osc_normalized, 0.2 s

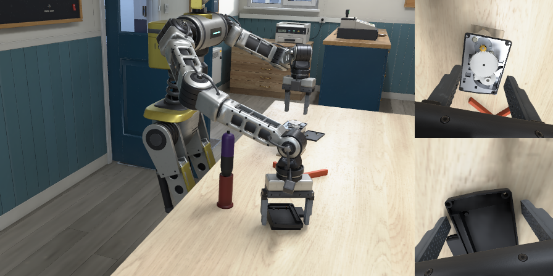R 483 -488 780, 1 0 -100, -92 -38 -1, 100. L 409 79 927, 0 -4 -100, 99 -15 0, 60. Base. Camera 616 -1488 1338, -31 89 -33, 94 34 3

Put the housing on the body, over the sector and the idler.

[-0.001, 0.000, -0.004, 0.000, 0.000, 0.000, -0.82, 0.000, 0.000, 0.000, 0.000, 0.000, 0.000, -0.10, 0.000, 0.000, 0.000]
